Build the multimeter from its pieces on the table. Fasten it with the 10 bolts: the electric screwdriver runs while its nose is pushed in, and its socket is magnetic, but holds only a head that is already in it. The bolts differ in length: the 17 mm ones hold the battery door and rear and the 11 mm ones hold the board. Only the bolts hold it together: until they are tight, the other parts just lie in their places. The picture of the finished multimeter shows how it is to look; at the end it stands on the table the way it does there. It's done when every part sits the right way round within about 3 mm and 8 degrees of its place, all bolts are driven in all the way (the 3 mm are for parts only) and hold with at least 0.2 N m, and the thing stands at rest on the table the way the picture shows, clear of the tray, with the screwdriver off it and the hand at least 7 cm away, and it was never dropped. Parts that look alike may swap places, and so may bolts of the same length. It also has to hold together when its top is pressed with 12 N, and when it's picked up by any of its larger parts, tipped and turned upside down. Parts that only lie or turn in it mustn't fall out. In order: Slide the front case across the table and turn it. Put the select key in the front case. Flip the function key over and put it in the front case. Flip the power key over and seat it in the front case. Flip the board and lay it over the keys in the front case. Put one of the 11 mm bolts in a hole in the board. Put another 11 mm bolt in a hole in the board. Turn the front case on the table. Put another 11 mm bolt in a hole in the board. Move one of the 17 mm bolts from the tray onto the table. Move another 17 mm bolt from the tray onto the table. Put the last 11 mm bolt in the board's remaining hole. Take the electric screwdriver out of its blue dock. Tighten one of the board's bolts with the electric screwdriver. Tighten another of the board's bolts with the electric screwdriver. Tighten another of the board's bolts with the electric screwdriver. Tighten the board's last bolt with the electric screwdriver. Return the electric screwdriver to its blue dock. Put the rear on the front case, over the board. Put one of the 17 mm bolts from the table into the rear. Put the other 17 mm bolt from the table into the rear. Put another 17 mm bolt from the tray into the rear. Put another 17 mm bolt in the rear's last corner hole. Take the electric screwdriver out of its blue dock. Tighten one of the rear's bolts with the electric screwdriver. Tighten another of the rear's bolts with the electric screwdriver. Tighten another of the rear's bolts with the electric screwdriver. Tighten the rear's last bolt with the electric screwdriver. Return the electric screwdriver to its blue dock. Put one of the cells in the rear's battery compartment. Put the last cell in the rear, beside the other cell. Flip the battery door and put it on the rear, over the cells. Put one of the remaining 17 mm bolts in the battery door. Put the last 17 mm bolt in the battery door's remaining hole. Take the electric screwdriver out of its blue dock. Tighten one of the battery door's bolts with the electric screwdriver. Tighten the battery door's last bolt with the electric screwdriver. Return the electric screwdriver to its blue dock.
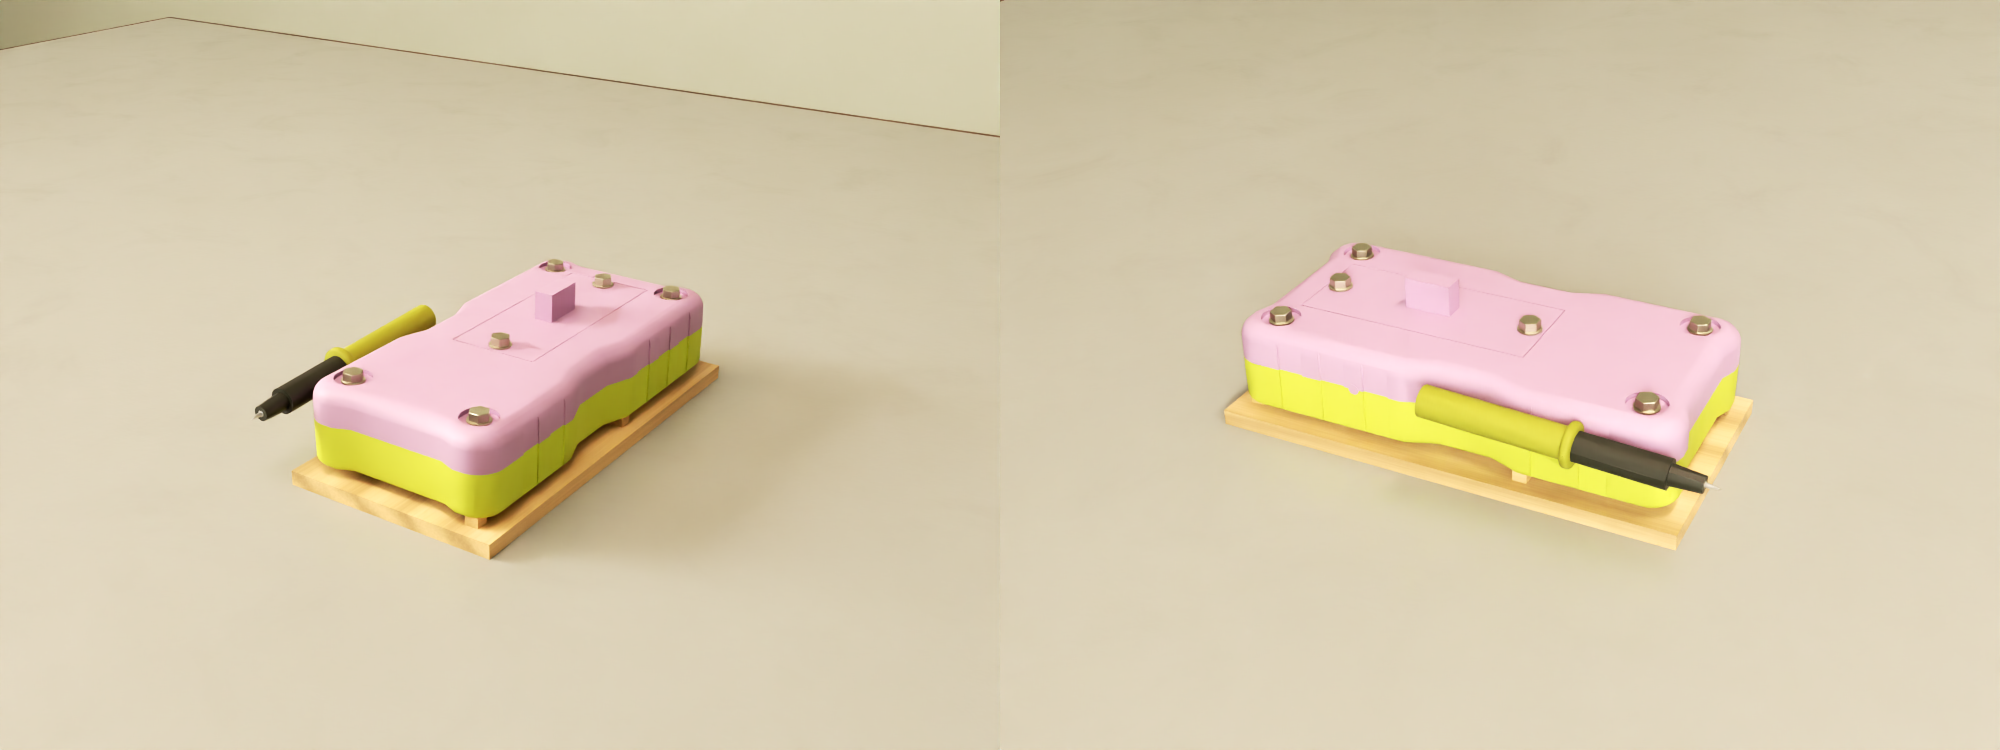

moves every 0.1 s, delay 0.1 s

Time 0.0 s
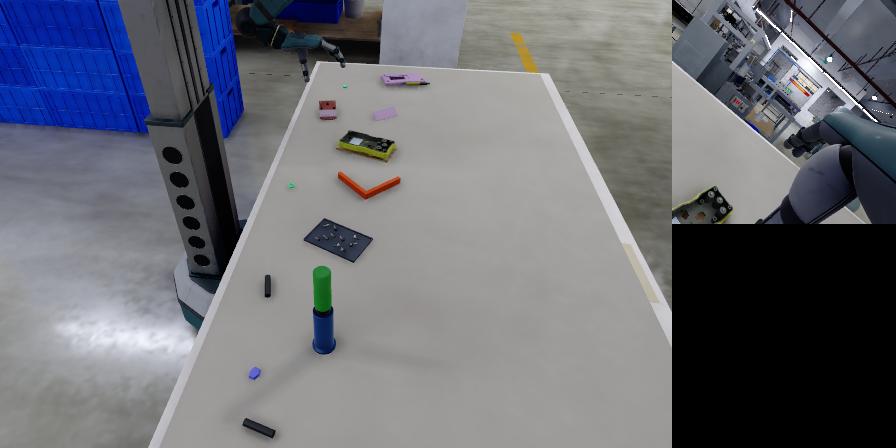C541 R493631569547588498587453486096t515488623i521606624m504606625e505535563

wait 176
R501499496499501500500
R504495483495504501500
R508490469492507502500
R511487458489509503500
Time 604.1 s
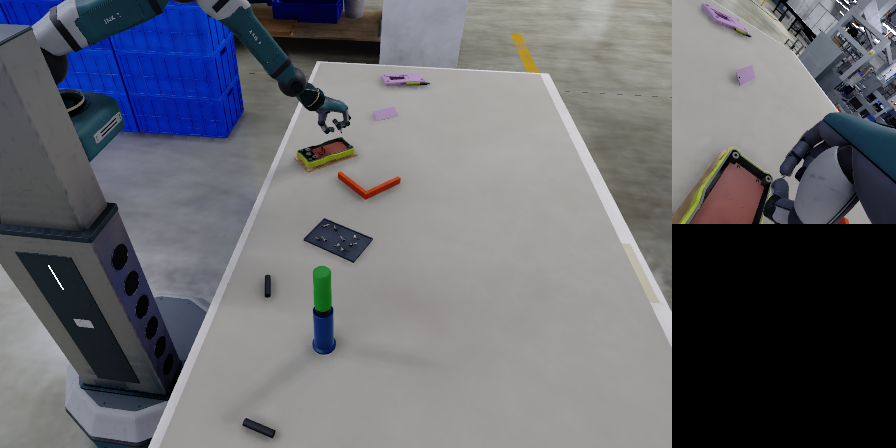C541 R501675559511599505590488541001t518535606i518558608m507543574e420559517

R528513465497507508500
R517522477498504505500
R507527490
R501520497
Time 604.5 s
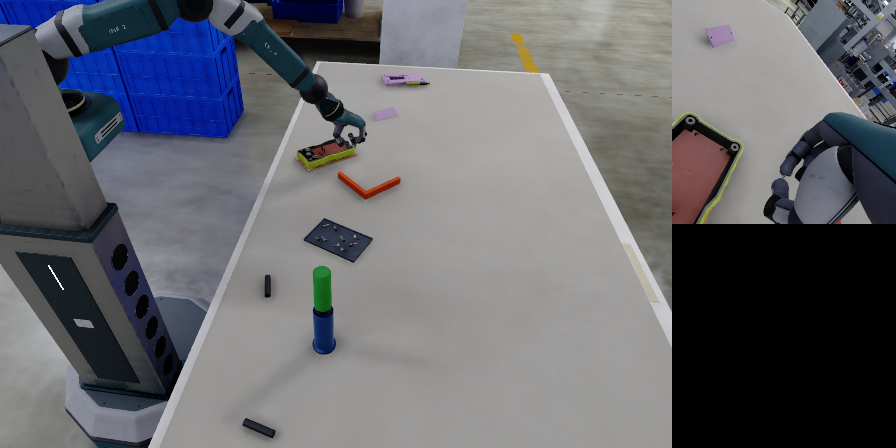C541 R512682545499600500595500533001t518535606i518558608m507543574e425567511

R500508499500500499500
hold
hold
hold
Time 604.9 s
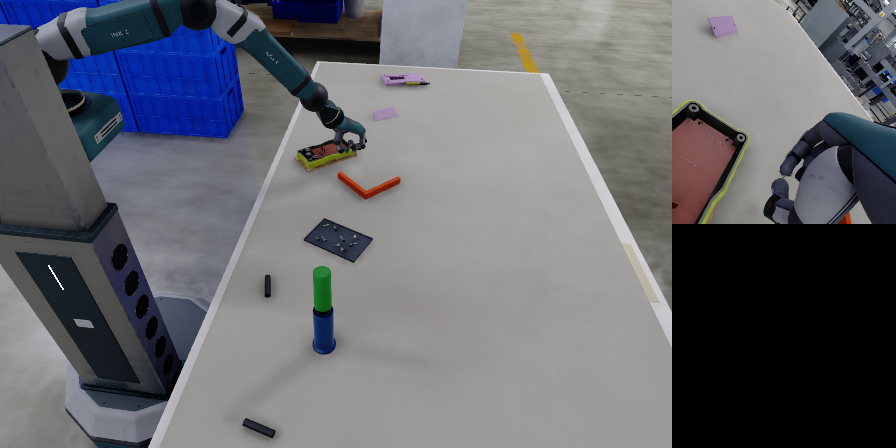C541 R512686545500600500595500533001t518535606i518558608m507543574e426571511

hold
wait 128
R501498498
R503493492499501502500
R506490483499503504500t500499500i500502499
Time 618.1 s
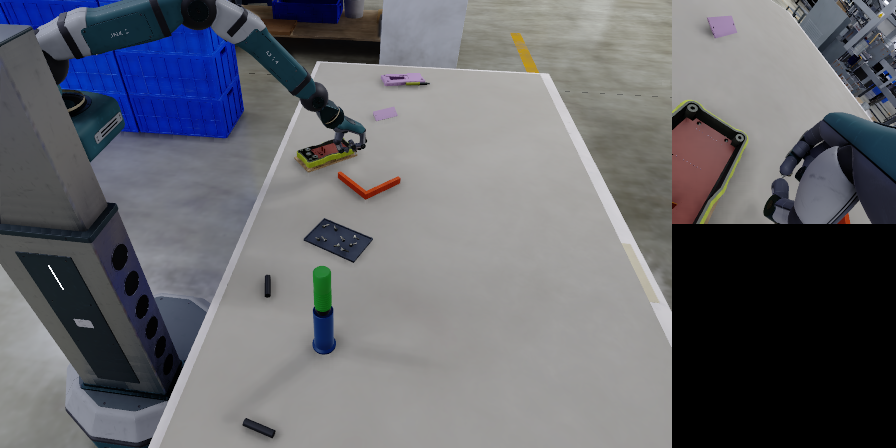C541 R512685544500600500595500533001t518535606i518558608m507543574e426571511

R510492470498506507500
R512497460497507510500t500498500i500502500
R514500455497507511500
R514501455497507511500t500498500i500501500
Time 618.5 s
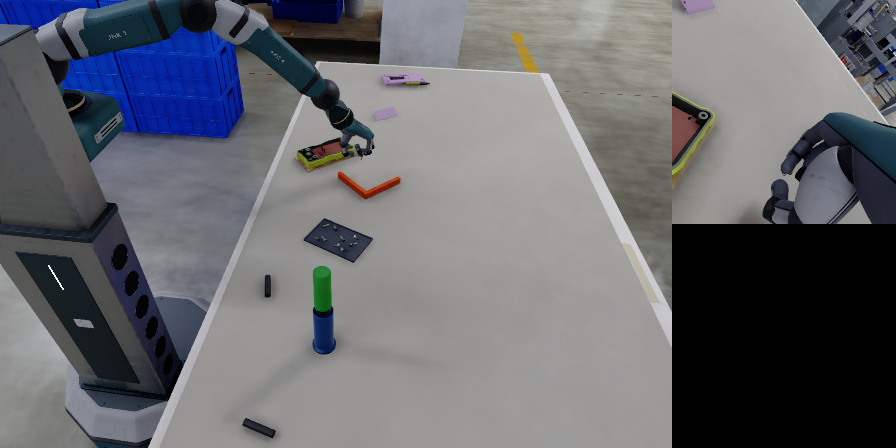C541 R516682531489599497596512525003t518534606i518560608m507543574e427571505

R514500458498507510500
R511500464498506508500
R506500478499504505500
R502500491
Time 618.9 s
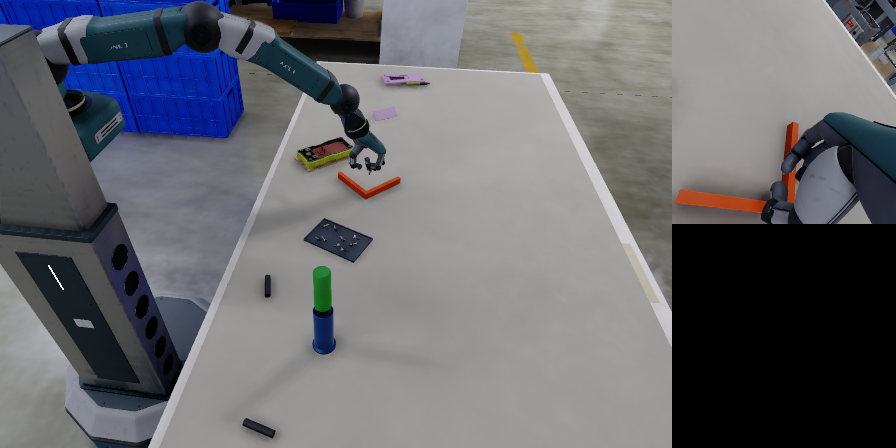C541 R520683516476597496596524516005t518532606i518561607m507543574e431578498

hold
hold
hold
B504500500
B515500500
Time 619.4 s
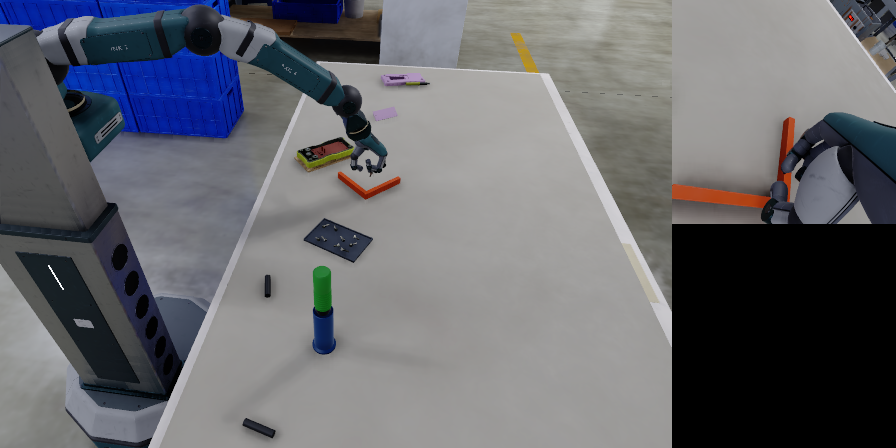C541 R520683514475597497596526514005t518532606i518561607m507543574e431580496

B530500501
R500500503 B544500501
R500500503 B554500501
B559500501
